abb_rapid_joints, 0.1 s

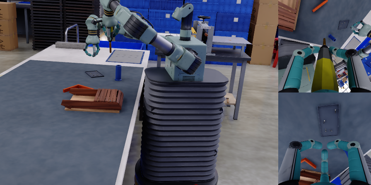R joints 100 49 -86 68 -135 130 -14, 565 -412 145, 0 1 -100, -97 24 0, 15, tips 0 -16 133, 14 8 133, -13 8 133. L joints 122 21 -85 83 -78 98 -1, 453 -30 354, -4 -49 -87, 77 -57 29, 27, tips 0 21 145, 18 -12 145, -18 -11 146. Torso joints 203. Base. Camera 482 1782 652, -11 -94 -33, -99 10 5
T_ROB_R: MoveAbsJ [100.2,49.4,-85.5,68.4,-135.1,130.3,-13.8], vmax, fine, tool0;
T_ROB_R: g_MoveTo 15.0;
T_ROB_R: Set_thumb [0.0,-15.7,132.6];
T_ROB_R: Set_index [13.6,7.9,132.5];
T_ROB_R: Set_middle [-13.0,7.6,132.7];
T_ROB_L: MoveAbsJ [122.4,20.8,-85.3,82.9,-78.0,97.7,-0.5], vmax, fine, tool0;
T_ROB_L: g_MoveTo 26.8;
T_ROB_L: Set_thumb [0.0,21.0,145.0];
T_ROB_L: Set_index [18.3,-12.2,145.3];
T_ROB_L: Set_middle [-18.3,-10.8,145.6];
Set_torso [203.4];
Set_base [0.0,0.0,0.0];

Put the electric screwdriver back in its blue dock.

T_ROB_R: MoveAbsJ [97.5,49.5,-85.3,61.8,-135.8,126.7,-12.8], vmax, fine, tool0;
T_ROB_R: g_MoveTo 15.1;
T_ROB_R: Set_index [13.6,8.0,132.5];
T_ROB_R: Set_middle [-13.2,7.3,132.1];
T_ROB_L: MoveAbsJ [122.5,20.8,-85.3,82.7,-78.0,97.9,-0.7], vmax, fine, tool0;
T_ROB_L: g_MoveTo 11.6;
T_ROB_L: Set_thumb [0.0,-5.8,129.8];
T_ROB_L: Set_index [-14.7,9.8,119.3];
T_ROB_L: Set_middle [14.5,9.3,120.6];
Set_base [-0.1,0.0,0.0];
